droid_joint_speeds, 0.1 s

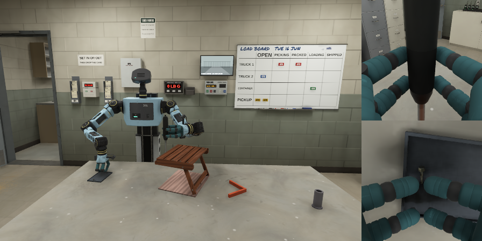R joints 44 39 -62 91 56 -87 45, 472 -191 7, -1 0 -100, 100 0 -1, 3, tips 19 -10 109, 19 10 109, -19 10 109, -19 -10 109. L joints 46 29 1 62 103 -71 21, 673 273 349, 57 -82 0, -82 -57 0, 21, tips 19 19 130, 19 -18 130, -19 -18 130, -19 19 130. Torso joints 689. Base. Camera 1825 425 625, -98 -6 -18, -6 100 0

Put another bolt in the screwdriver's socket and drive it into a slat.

[0.00, 0.00, 0.00, 0.00, 0.00, 0.00, 0.00, 0.97, 0.000, 0.000, 0.000, 0.000, 0.000, 0.000, 0.000, 0.000, 0.000, 0.000, 0.000, 0.000, 0.00, 0.00, 0.00, 0.00, 0.00, 0.00, 0.00, 0.94, 0.000, 0.000, 0.000, 0.000, 0.000, 0.000, 0.000, 0.000, 0.000, 0.000, 0.000, 0.000, 0.000, 0.000, 0.000, 0.00]
